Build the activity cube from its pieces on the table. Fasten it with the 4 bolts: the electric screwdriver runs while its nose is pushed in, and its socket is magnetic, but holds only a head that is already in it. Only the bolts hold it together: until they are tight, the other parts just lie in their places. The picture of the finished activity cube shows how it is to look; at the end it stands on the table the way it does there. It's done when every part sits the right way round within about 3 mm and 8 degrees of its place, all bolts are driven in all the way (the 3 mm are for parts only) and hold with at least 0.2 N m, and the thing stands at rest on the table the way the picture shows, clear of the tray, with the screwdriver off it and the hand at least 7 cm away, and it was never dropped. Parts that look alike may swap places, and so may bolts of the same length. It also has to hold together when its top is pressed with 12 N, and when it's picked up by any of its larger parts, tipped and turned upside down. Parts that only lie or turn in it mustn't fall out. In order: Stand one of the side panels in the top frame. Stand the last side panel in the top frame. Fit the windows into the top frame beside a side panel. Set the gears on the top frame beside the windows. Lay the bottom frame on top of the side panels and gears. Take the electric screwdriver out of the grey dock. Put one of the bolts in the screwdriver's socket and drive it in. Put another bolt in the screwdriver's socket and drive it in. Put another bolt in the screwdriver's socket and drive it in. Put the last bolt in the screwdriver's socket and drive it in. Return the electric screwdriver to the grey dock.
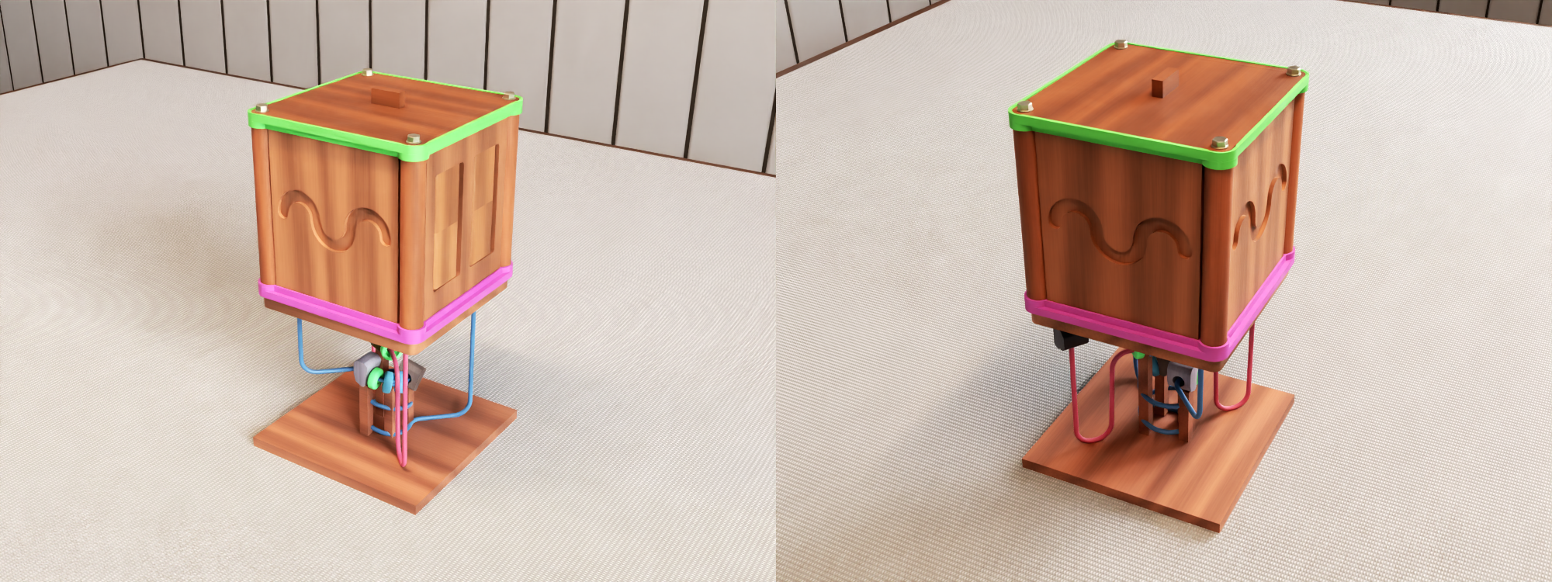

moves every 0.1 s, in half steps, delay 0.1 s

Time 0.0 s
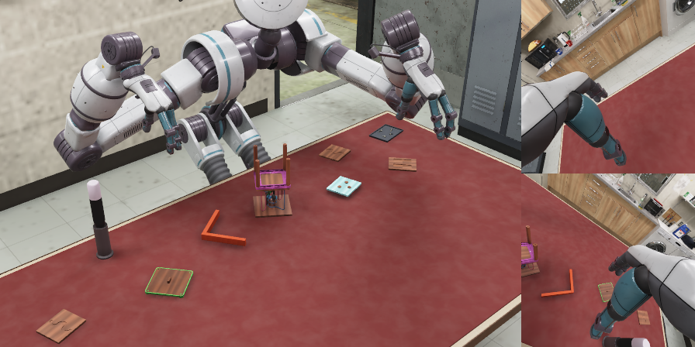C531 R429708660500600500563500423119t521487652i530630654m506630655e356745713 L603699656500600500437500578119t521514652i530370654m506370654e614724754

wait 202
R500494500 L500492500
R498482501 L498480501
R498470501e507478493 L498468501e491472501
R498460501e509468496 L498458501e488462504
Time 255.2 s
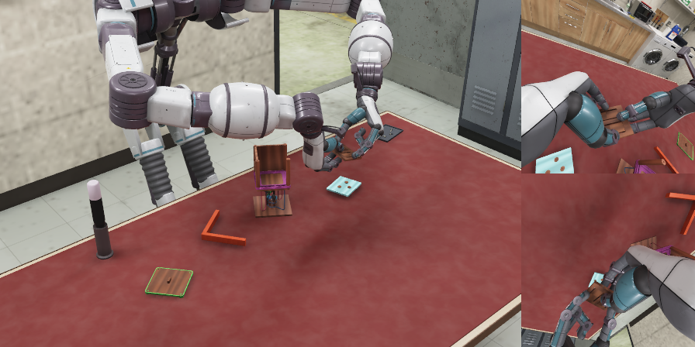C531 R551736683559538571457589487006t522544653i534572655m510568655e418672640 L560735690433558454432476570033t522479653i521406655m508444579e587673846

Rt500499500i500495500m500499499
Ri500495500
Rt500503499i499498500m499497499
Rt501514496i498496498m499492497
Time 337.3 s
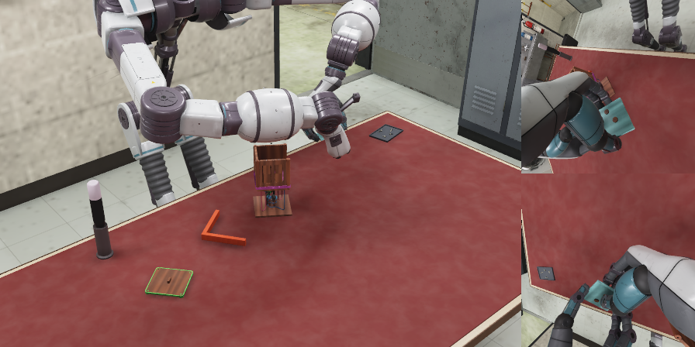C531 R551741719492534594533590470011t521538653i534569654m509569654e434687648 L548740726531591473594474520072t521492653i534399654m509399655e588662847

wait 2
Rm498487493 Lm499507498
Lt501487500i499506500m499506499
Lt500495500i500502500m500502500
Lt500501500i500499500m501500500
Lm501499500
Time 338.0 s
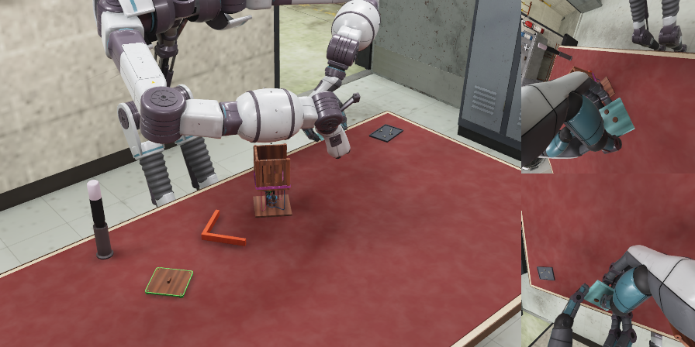C531 R551741719492534594533590470011t521538653i534569654m509569654e434687648 L548740726531591473594473520073t521492653i534399655m509398655e588662847

Lt500501500i500499500m500499500
Li500499500m500499500
Lt500502500i500497500m500497500
Lt500506500i500492500m500492500
Li500492500m500492500
Lt500502500
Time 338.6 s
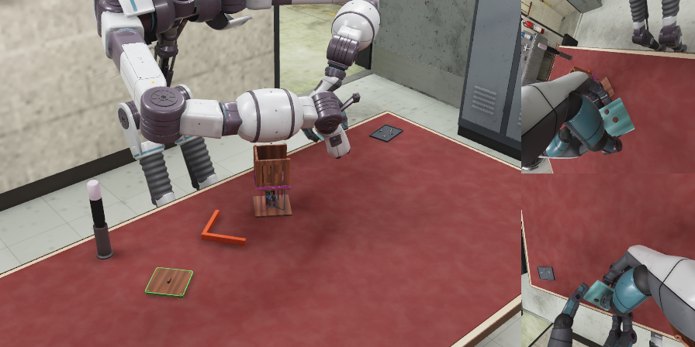C531 R551741719492534594533590470011t521538653i534569654m509569654e434687648 L548740726531591473594474520085t521497653i534392655m510392655e588662847

Lt500498500
Lt500497500m499500499
Lt500497500
L497490502
L493476507
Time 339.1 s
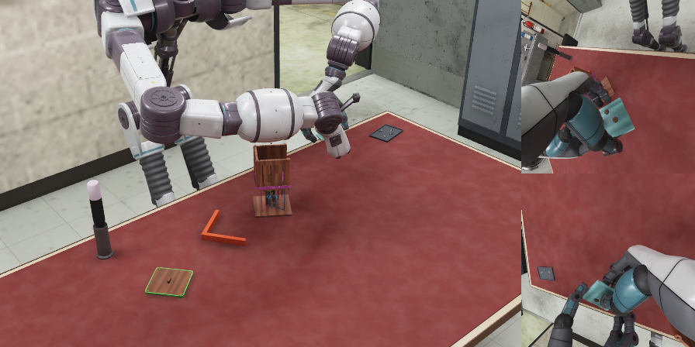C531 R551741719492534594533590470011t521538653i534569654m509569654e434687648 L548740726531591473594474520087t521496653i534389655m509389654e588662847

L483448514e497476517
L474426521
R499494498500498500500 L475430520
R499490498499496498500 L483458514
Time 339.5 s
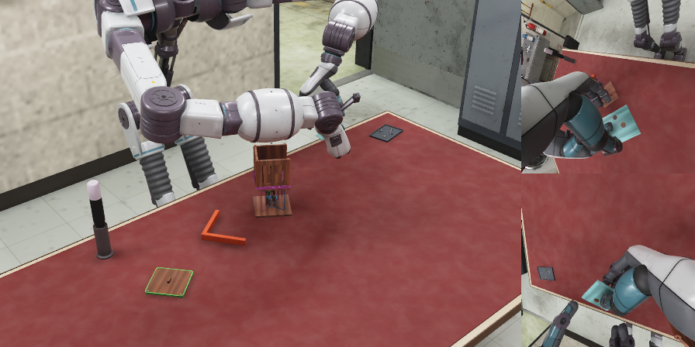C531 R551741719492534594533590471011t521538653i534569654m509569654e434686648 L544728730531591473594473520086t521496653i534389655m509389654e588658851

R501486494495490496500 L494482505
R501486492490484493500i497490496 L500494500
R500484490486478491500
R497482490483472487500
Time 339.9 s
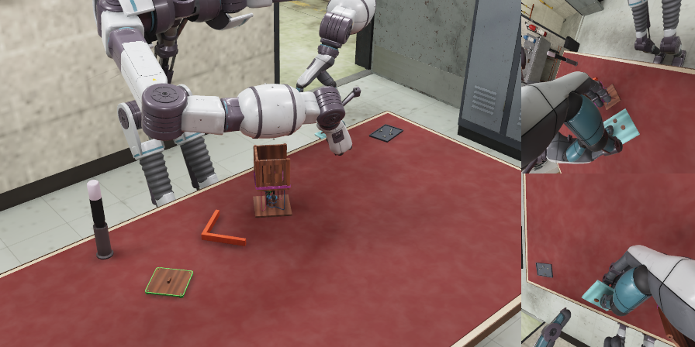C531 R551739717485539591539587469011t521538653i534569654m509569654e435684648 L543724731531591473594473520086t521496653i534389655m509389654e587657852

R495484486481470487500e517466500
R496484484481470487500
R496484484482470488500
R494488485482470488500
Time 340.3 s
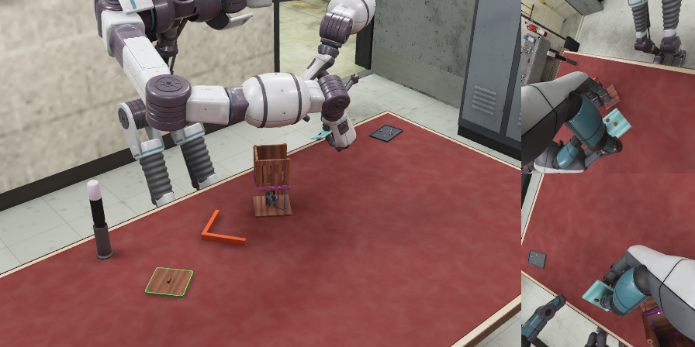C531 R549736714471552580553578468011t521538653i533569654m509569654e438678648 L543724731531591473594473520086t521496653i534389655m509389654e587657852

R491488484481468487500
R489488485481468487500i498489496
R489488485482470486500
R489492485483470487500
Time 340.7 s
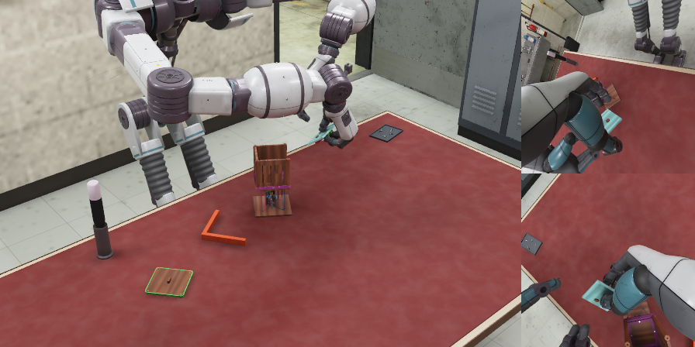C531 R547734710460566564567568472011t521538653i533569654m509569654e440673648 L543724731531591473594473520086t521496653i534389655m509389654e587657852

R488494484481470487500
R487492485481470487500t501524492
R485494486481470487500e494472495
R485496486482468488500
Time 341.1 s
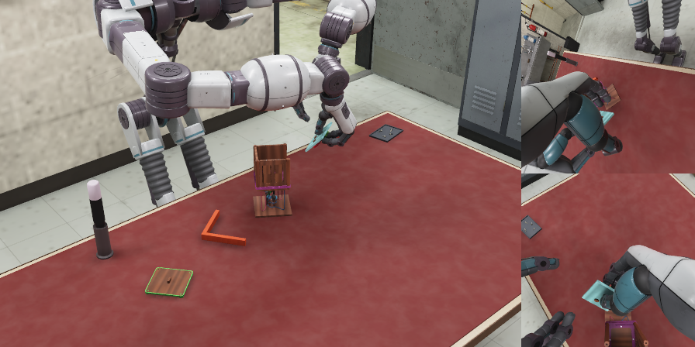C531 R544733706455577545579558479011t521538653i533569655m509569654e439669647 L543724731531591473594474520086t521496653i534389655m509389654e587657852

R482496486482468488500
R479502485483470487500
R478502484482470486500
R475504486481470487500
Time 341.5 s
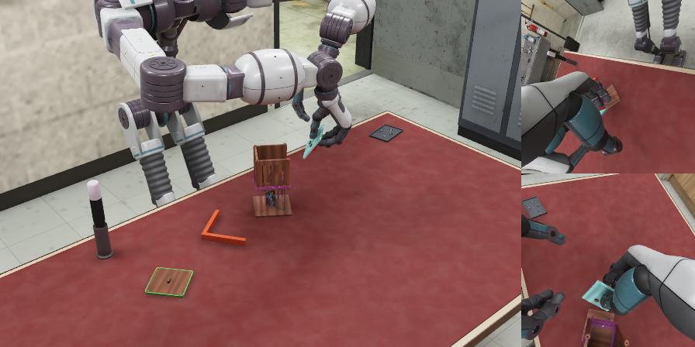C531 R540733702455586523587548491011t521538653i533569655m509569654e437664646 L543724731531591473594474520086t521496653i534389655m509389654e587657852

R469510485481470487500
R467516485483470487500
R463522487487476489500
R463524490491484494500
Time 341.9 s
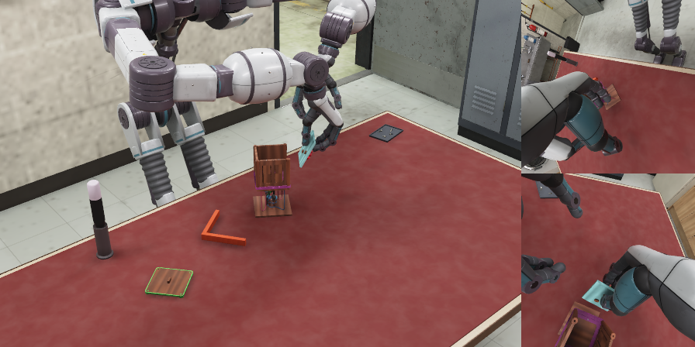C531 R534736698461592502592539505011t521538653i533569655m509569654e431663643 L543724731531591473594474520086t521496653i534389655m509389654e587657852

R470524492
R479518495
R490510500500500500500
R497504500i499490496
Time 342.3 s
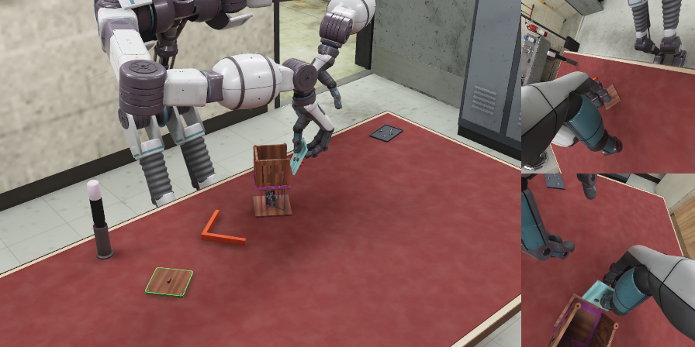C531 R528740696462593497592538508011t521538653i533569655m509569654e425664641 L543724731531591473594474520086t521496653i534389655m509389654e587657852

hold
Rm498487493
hold
hold
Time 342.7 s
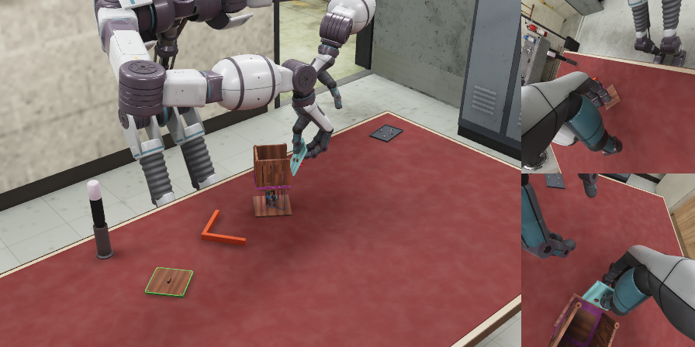C531 R528741696462593497592538508011t521538653i535569654m508569654e424664641 L543724731531591473594473520086t521496653i534389655m509389654e587657852

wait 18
Rt501524492
Ri497490496
hold
hold
hold
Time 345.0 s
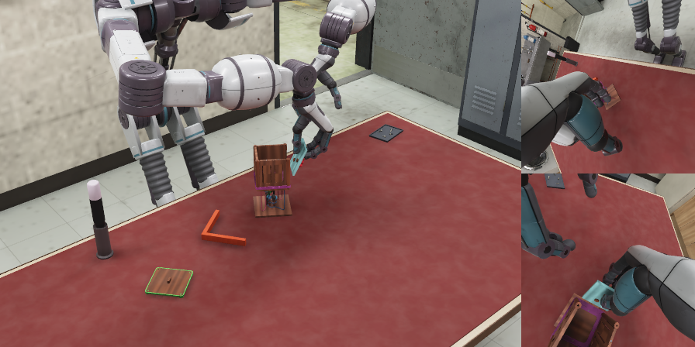C531 R528741696462593497592538508011t520538653i534569654m508569654e424664641 L543724731531591473594473520086t521496653i534389655m509389654e587657852

hold
hold
hold
hold
hold
Rt501524492
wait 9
Rt500524492
hold
hold
hold
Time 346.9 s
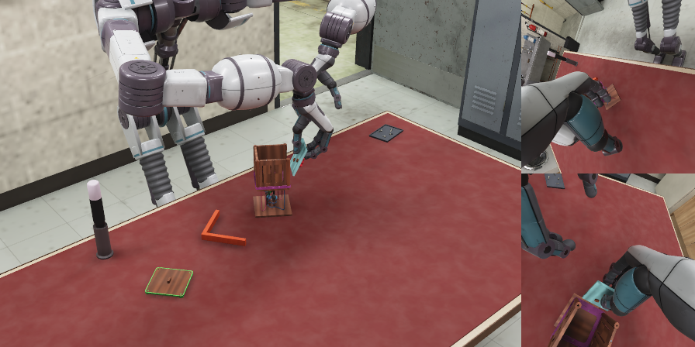C531 R528741696462593497592538508011t520538653i533569654m508569654e424664641 L543724731531591473594473520086t521496653i534389655m509389654e587657852

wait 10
R497500500
R496500498
R494500499
R494500499
R494504499
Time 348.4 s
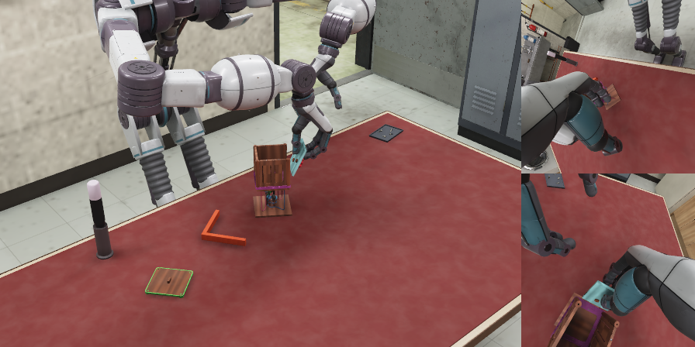C531 R527741696462593497592538508011t520538653i533569654m508569654e424664641 L543724731531591473594473520086t521496653i534389655m509389654e587657852

R496508501
R496510501
R496508501
R496508501
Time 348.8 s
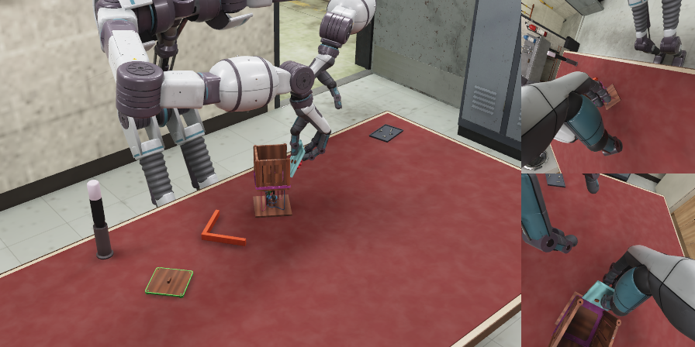C531 R526742696462593497592538508011t520538653i533569654m508569654e423665641 L543724731531591473594473520086t521496653i534389655m509389654e587657852

R497508500e499498498
R496510498
R494510499
R494508499 L500500500
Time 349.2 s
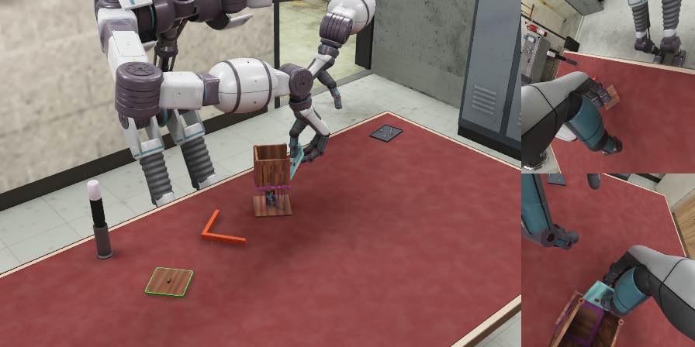C531 R525744696462593497592538508011t520538653i533569654m508569654e422665640 L543724731531591473594473520086t521496653i534389655m509389654e587657852

R496508501
R497510500
R496510498
R496506498
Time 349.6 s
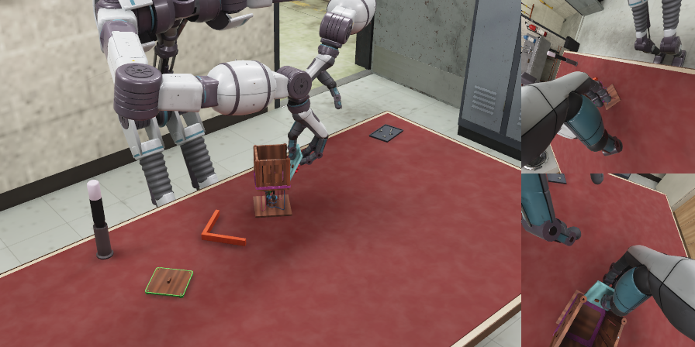C531 R525746696462593497592538508011t520538653i533569654m508569654e422666640 L543724731531591473594473520086t521496653i534389655m509389654e587657852

R497504500
hold
R500502500
R500502500
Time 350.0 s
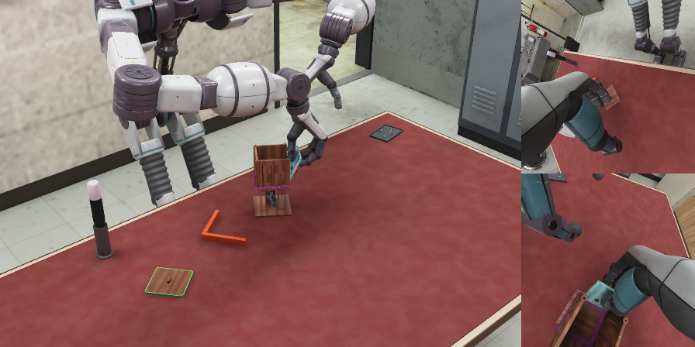C531 R524747696462593497592538508011t520538653i533569654m508569654e421667640 L543724731531591473594473520086t521496653i534389655m509389654e587657852

R497504500
hold
R499502498t501524492
R500502500
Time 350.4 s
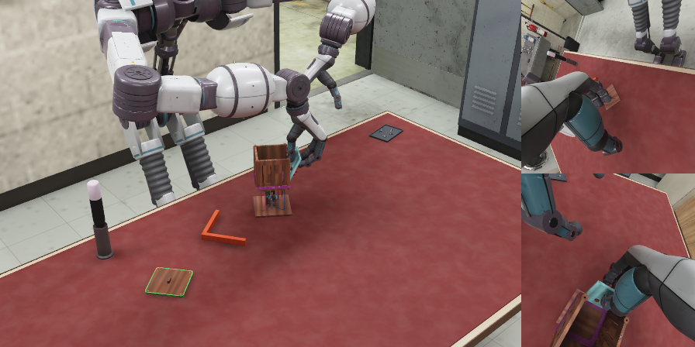C531 R524747696462593497592538508011t520538653i533569654m508569654e421667640 L543724731531591473594473520086t521496653i534389655m509389654e587657852

R500504500
hold
R500500500
hold
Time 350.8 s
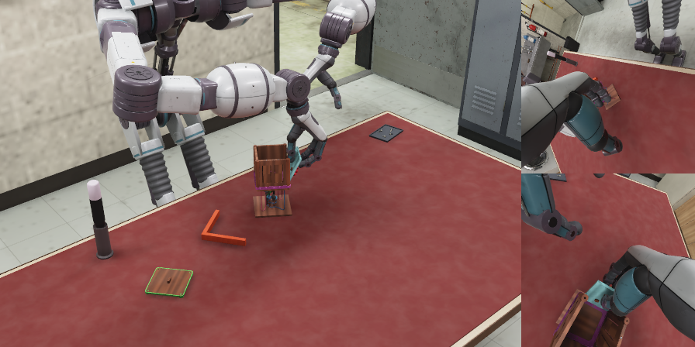C531 R524748696462593497592538508011t520538653i533569654m508569654e421668640 L543724731531591473594473520086t521496653i534389655m509389654e587657852

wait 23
Rm500486493
hold
hold
hold
hold
hold
hold
hold
hold
hold
hold
R500500500499504498500
